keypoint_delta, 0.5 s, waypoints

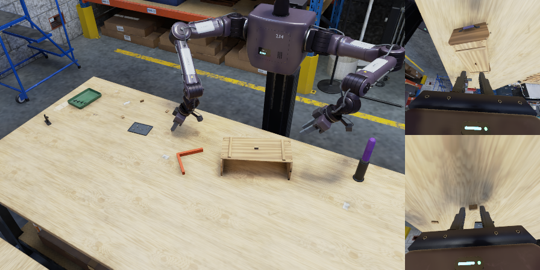R -194 1158 1417, -48 87 14, -28 1 -96, 34. L 376 927 1084, -59 76 26, -42 -1 -91, 30. Base. Camera 1189, -3 65 76, 100 4 0

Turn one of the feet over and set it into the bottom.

R500510502497500495500498495 L500500500 B500500500
